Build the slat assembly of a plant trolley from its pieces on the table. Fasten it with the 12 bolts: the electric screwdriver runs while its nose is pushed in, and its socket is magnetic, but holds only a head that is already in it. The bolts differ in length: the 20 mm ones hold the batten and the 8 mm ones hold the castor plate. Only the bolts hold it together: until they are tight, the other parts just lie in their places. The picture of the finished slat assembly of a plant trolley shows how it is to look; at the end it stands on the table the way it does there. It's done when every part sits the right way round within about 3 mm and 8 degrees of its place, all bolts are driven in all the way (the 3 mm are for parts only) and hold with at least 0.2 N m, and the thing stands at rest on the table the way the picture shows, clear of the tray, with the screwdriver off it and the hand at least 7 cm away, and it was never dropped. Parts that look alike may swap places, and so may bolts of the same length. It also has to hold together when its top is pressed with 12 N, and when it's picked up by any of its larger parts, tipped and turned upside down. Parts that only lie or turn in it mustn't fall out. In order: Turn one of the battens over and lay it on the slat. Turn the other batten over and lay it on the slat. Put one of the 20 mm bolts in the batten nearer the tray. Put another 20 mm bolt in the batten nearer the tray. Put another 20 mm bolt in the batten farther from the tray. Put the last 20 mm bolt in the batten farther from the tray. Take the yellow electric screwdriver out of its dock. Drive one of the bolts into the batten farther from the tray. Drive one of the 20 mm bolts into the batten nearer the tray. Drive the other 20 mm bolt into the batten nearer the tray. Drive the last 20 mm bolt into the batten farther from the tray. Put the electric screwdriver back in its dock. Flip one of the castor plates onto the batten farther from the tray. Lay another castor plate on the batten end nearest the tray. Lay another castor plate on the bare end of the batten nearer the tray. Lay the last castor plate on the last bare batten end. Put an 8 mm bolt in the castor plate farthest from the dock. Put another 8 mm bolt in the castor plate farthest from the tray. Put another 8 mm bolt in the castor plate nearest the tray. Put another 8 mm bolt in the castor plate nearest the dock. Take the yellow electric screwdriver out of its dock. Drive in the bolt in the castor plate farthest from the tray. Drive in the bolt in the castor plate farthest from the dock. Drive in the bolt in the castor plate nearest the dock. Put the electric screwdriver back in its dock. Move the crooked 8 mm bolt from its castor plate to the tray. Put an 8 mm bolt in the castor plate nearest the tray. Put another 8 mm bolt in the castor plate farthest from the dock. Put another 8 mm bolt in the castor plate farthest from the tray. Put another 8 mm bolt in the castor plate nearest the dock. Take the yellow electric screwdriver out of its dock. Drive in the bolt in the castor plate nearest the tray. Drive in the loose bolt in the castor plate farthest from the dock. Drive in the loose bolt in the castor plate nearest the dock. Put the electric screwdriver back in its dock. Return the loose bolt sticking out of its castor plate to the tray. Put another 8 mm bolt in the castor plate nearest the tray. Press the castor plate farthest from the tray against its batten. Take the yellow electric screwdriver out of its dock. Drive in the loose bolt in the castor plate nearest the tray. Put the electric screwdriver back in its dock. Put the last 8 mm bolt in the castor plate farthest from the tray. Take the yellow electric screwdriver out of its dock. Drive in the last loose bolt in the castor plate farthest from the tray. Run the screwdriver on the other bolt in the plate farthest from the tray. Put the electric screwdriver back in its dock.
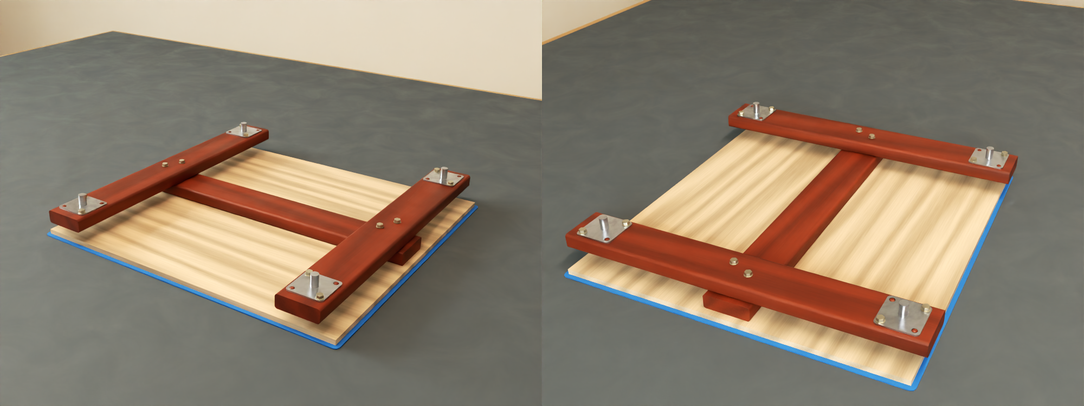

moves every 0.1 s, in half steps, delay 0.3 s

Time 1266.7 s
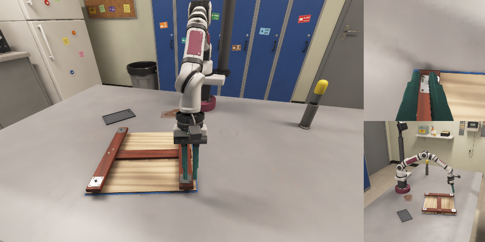C531 R504593329500597476400500502014

R500500500501468508500
R500502500501454510500
R500502500501442512500
R500500500499432514500
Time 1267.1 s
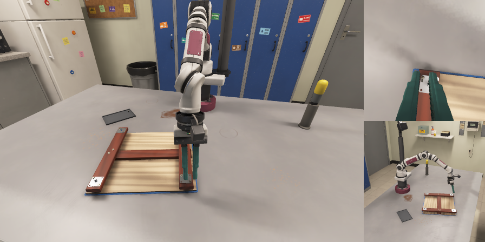C531 R504593329500597477401497488014

R502500502499426516500
R502500502501424518500
R500500500501422518500
R500502500501422518500
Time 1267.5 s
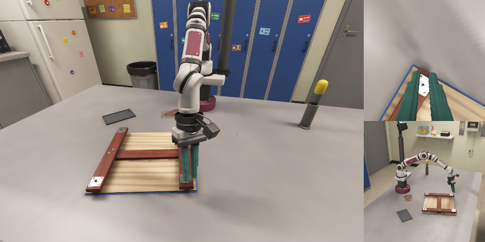C531 R504593329501597477414489450014

R502502502499422516500
R502502502499422516500
R500502502501422518500
R500502502501422518500
